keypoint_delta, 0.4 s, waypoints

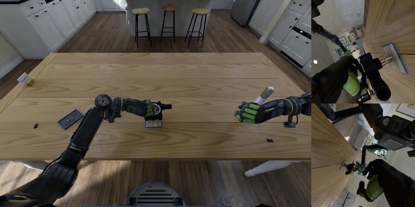R 331 411 318, -69 33 64, -68 1 -74, 10, tips 18 29 106, 18 64 108, 6 43 74, -10 41 66, -21 39 59. L -20 485 399, 65 33 68, -73 0 69, 3, tips 18 -34 106, 18 -60 108, 7 -45 63, -10 -43 56, -22 -42 51. Base. Head 0 50. Camera 602, 0 77 64, 100 0 0

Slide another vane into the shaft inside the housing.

R500500500498500497504500504t500500500i500500500m500500499r500500500l500500500 L498499503502503496495503502t500496498i500503498m500500500r500500500l501501501 B500500500
